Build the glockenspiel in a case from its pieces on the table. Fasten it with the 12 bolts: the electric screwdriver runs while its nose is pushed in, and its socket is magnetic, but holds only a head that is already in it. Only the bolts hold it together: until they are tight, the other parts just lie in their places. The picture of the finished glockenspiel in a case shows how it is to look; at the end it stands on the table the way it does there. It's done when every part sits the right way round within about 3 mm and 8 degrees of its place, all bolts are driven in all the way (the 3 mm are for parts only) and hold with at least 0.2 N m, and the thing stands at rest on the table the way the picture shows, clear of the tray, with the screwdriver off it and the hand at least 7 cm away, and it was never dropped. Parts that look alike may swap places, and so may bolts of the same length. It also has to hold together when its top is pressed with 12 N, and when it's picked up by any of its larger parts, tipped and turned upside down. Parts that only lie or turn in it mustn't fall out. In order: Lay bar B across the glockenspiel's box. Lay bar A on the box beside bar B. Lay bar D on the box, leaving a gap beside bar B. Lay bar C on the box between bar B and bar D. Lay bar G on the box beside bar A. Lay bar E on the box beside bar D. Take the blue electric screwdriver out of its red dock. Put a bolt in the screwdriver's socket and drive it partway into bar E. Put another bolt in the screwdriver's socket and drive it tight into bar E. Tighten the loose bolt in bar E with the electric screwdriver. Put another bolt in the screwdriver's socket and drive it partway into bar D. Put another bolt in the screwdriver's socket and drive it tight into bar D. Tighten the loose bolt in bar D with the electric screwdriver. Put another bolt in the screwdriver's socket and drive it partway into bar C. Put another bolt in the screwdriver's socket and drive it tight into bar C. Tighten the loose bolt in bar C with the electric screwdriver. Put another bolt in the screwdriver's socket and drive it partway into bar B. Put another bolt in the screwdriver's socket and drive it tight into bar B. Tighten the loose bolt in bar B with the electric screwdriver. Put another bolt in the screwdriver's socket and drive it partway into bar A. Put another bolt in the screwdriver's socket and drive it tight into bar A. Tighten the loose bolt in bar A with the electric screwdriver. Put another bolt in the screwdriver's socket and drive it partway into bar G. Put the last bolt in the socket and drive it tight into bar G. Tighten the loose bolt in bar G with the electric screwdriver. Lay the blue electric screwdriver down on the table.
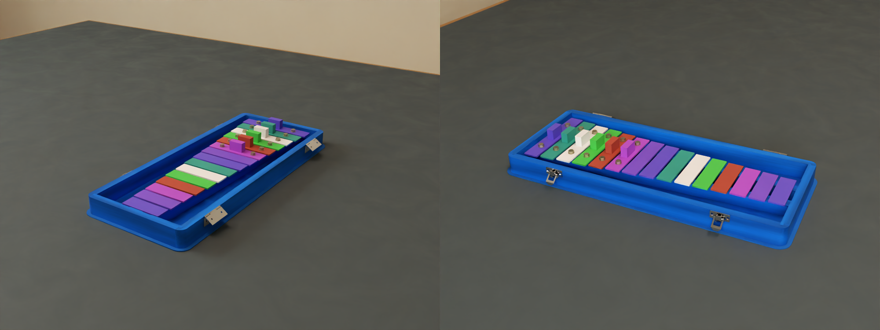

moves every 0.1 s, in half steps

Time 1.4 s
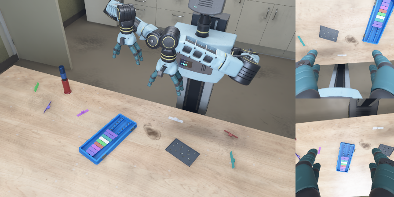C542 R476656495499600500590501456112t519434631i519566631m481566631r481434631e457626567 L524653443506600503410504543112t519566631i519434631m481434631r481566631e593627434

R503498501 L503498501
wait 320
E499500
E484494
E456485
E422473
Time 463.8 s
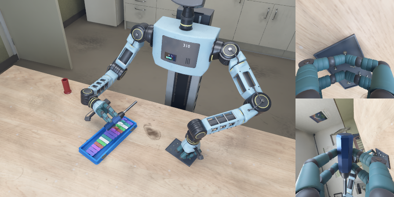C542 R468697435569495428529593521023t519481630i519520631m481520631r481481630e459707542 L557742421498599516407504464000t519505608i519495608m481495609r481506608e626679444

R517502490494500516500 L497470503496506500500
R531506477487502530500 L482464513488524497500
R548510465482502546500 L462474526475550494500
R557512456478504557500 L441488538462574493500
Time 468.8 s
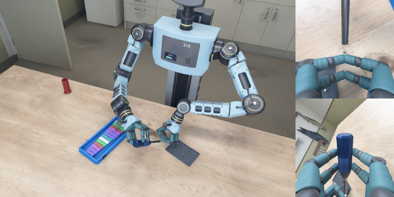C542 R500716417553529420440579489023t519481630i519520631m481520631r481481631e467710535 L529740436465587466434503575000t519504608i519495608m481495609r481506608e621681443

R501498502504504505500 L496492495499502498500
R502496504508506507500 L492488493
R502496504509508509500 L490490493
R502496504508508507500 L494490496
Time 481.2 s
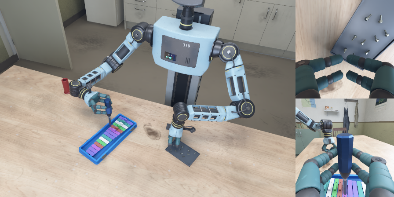C542 R454708460583507445445503416022t519481630i519520631m481520631r481481630e452702554 L537741443489599506486505401006t519511609i519489609m481489609r481511609e616695452

hold
hold
hold
hold
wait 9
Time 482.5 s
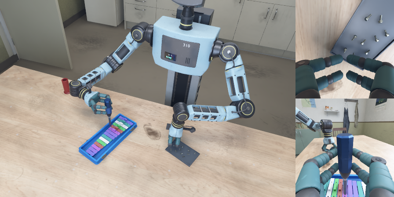C542 R454708460583507445445503416022t519481630i519520631m481520631r481481630e452702554 L537741443489599506486505401006t519511609i519489609m481489609r481511609e616695452

hold
hold
hold
hold
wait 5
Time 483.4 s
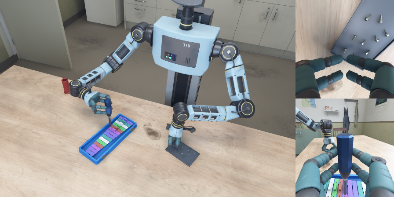C542 R454708460583507445445503416022t519481630i519520631m481520631r481481630e452702554 L537741443489599506486505401006t519511609i519489609m481489609r481511609e616695452

hold
hold
R503498501 L503502501
R504504500 L503510501
R504510500 L503514501
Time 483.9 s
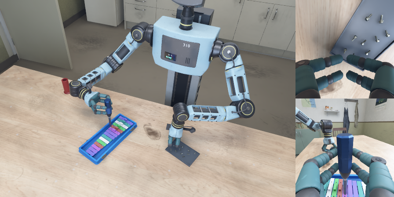C542 R454709459583507445445503416022t519481630i519520631m481520631r481481630e452702554 L537741443489599506486505401006t519511609i519489609m481489609r481511609e616695452

R504514500
R505514502
L503502501
hold
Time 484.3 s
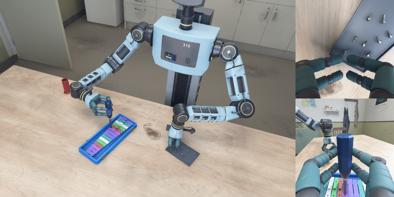C542 R454711459583507445445503416022t519481630i519520631m481520631r481481630e452703554 L537743443489599506486505401006t519511609i519489609m481489609r481511609e616696453

hold
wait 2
Re505506491
hold
hold
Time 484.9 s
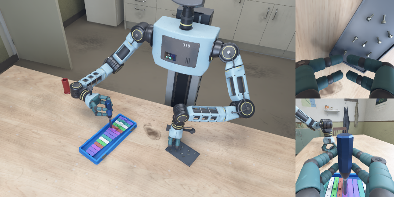C542 R454711459583507445445503417022t519481630i519520631m481520631r481481630e453704553 L538743443489599506486505401006t519511609i519489609m481489609r481511609e616696453

hold
hold
R503498501
R503500501
hold
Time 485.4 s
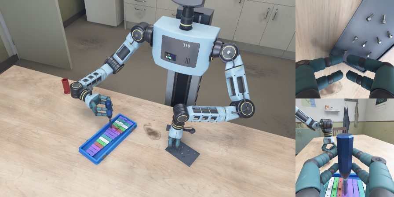C542 R454711459583507445445503417022t519481630i519520631m481520631r481481630e453704553 L538743443489599506486504401006t519511609i519489609m481489609r481511609e616696453

R501502502
R501502502
hold
R503500501
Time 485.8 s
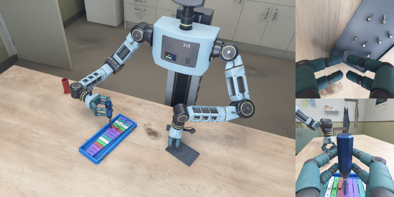C542 R454712459583507445445503416022t519481630i519520631m481520631r481481630e453704553 L538743443489599506486504401006t519511609i519489609m481489609r481511609e616696453

R503502501
hold
hold
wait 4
Re508508490
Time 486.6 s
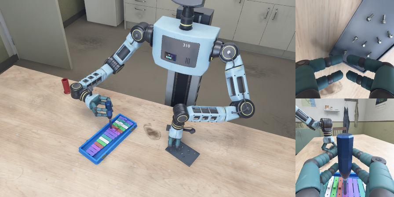C542 R454712459583507445445503417022t519481630i519520631m481520631r481481630e453704553 L538743443489599506486505401006t519511609i519489609m481489609r481511609e616696453

hold
hold
hold
hold
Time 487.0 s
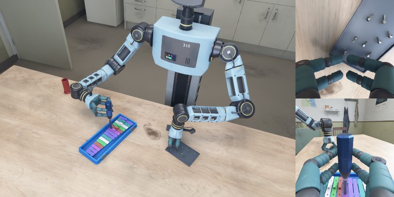C542 R454712459583507445445503416022t519481630i519520631m481520631r481481630e455705552 L538743443489599506486505401006t519511609i519489609m481489609r481511609e616696453

R503500501
hold
R503502501
R503502501
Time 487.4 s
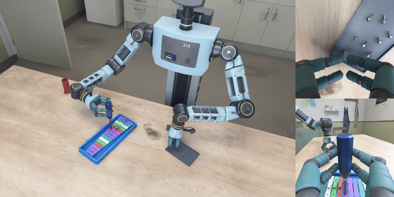C542 R454713459583507445445503417022t519481630i519520631m481520631r481481630e455705552 L538743443489599506486505401006t519511609i519489609m481489609r481511609e616696453

R503504501
R501504502
R501504502
R503506501
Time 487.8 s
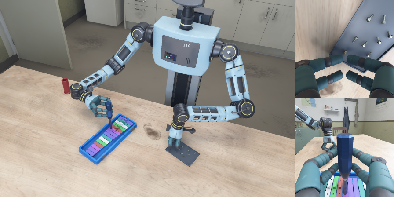C542 R454713459583507445445502416022t519481630i519520631m481520631r481481630e455705551 L538743443489599506486504401006t519511609i519489609m481489609r481511609e616696453

R503508501
R503508501
hold
R501506502
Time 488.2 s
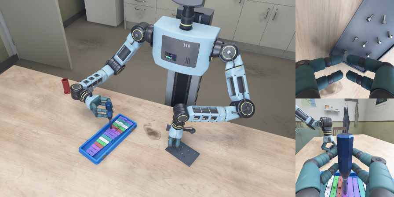C542 R454714459583507445445502416022t519481630i519520631m481520631r481481630e455705551 L538743443489599506486504401006t519511609i519489609m481489609r481511609e616696453

hold
hold
hold
hold
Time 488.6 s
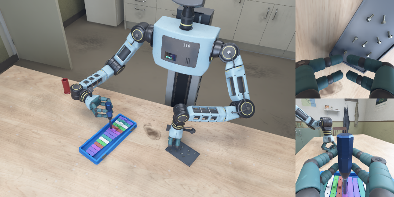C542 R454714459583507445445502416022t519481630i519520631m481520631r481481630e455705551 L538743443489599506486504401006t519511609i519489609m481489609r481511609e616696453

hold
R503502501
R503498501
R503496501
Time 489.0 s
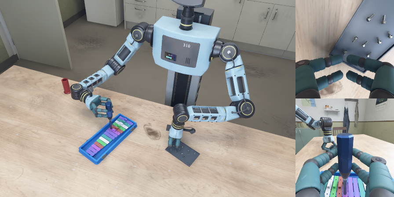C542 R454714459583507445445502416022t519481630i519520631m481520631r481481630e455705551 L538743443489599506486504401006t519511609i519489609m481489609r481511609e616696453

R501496502
hold
hold
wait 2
Re518512483
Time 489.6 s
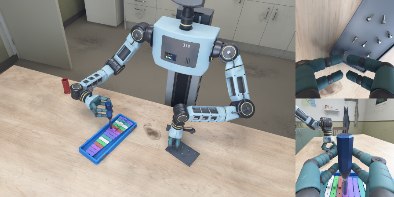C542 R454713459583507445445503416022t519481630i519520631m481520631r481481630e455705552 L538743443489599506486504401006t519511609i519489609m481489609r481511609e616696453

hold
hold
hold
hold
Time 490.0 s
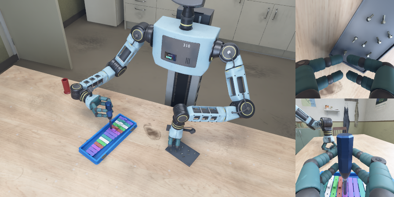C542 R454713459583507445445503416022t519481630i519520631m481520631r481481630e457707550 L538743443489599506486504401006t519511609i519489609m481489609r481511609e616696453

hold
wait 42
R503494501 L503506501500498500500
R503486501 L503514501
R503472501 L503518501500498500500
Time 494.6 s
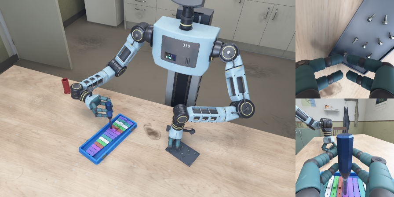C542 R454713459583507445445503416022t519481630i519520631m481520631r481481630e457707550 L538744443489599506487505401006t519511609i519489609m481489609r481511609e616696453

R503460501 L503516501
R503452501 L503510501
R501448502
R501456502
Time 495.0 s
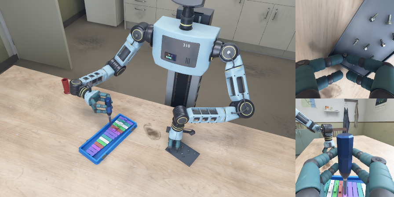C542 R454705459583507445445503417022t519481630i519520631m481520631r481481630e456706550 L538746443489599506487505401006t519511609i519489609m481489609r481510608e616696453

Lr500501501
hold
R503494501
Lt500501501
Li500500501r500502502
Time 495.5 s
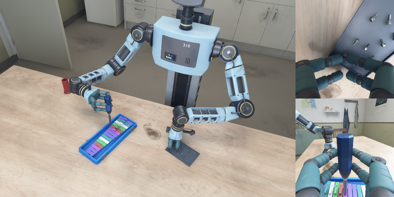C542 R454703459583507445445503416022t519481630i519520631m481520631r481481630e456706550 L538746443489599506487504401006t519511609i519489609m481489609r481510608e616696453

Le501494493
L503502501
L503504501
Lr500502502
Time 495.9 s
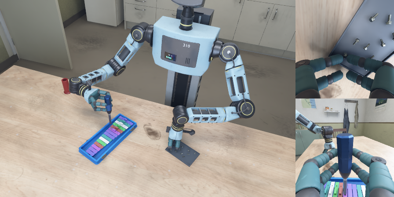C542 R454703459583507445445503416022t519481630i519520631m481520631r481481630e456706550 L538746443489599506487504401006t519511609i519489609m481489609r481511609e617696453

hold
hold
hold
hold
Li500499501r500503503
Lt500501501
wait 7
Li500498501r500504503
hold
hold
L503504501500498500500
Lr500504504
Lt500501501
hold
hold
Lt500495500i500505500m500505500r500496501
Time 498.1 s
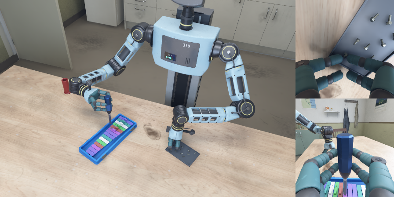C542 R454703459583507445445503416022t519481630i519520631m481520631r481481630e455706550 L538746443489599506487504401007t519511609i519488609m481489609r481511609e617696452

hold
Lt500495500i500505500m500505500r500495500
L503504501m500502500r500498500
Lt500498499i500503499m500504498r500497498
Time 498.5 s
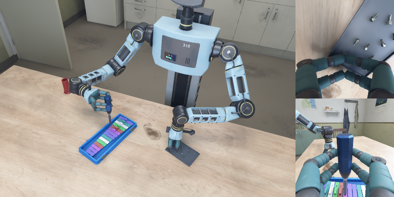C542 R454703459583507445445503416022t519481630i519520631m481520631r481481630e456706550 L538746443489599506487504401000t519506609i519493609m481493610r481507609e616696452

Lt500497497i500505496m500507495r500494495
Lt500498499i500503498m500505497r500496498
hold
Lt500498499i500503498m500504497r500495497
hold
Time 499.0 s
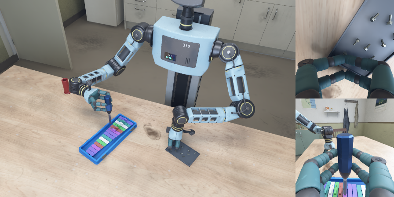C542 R454703459583507445445503416022t519481630i519520631m481520631r481481630e456706550 L538746443489599506487504401000t519505608i519495608m481495609r481506609e616696453

Li500504498m500505497
Li500504497m500506495r500494496
Lt500497498i500505497
L503500501m500507495r500493495
L503498501t500496498i500506496m500507495
L503496501t500496497i500507495m500508494r500492494
L503494501
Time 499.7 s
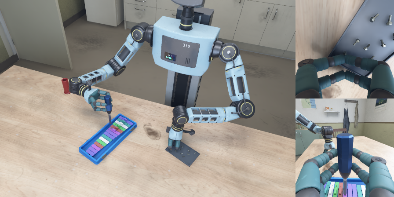C542 R454703459583507445445503416022t519481630i519520631m481520631r481481630e456706550 L538746443489599506488504401000t519505608i519495608m481495609r481506609e617696452

L501490502
L501486502r500492494
L501484502
L503484501
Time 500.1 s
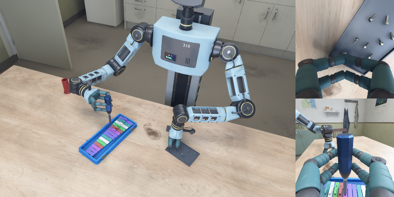C542 R454703459583507445445503416022t519481630i519520631m481520631r481481630e456706550 L538744443489599506488504401000t519505608i519495608m481495609r481506609e617695452

L503484501
L503488501
hold
hold
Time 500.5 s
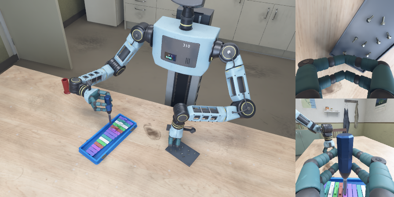C542 R454703459583507445445503416022t519481630i519520631m481520631r481481630e456706550 L538742443489599506488504401000t519505608i519495608m481495609r481506609e617695452

hold
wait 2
Le500490491
hold
L502498499
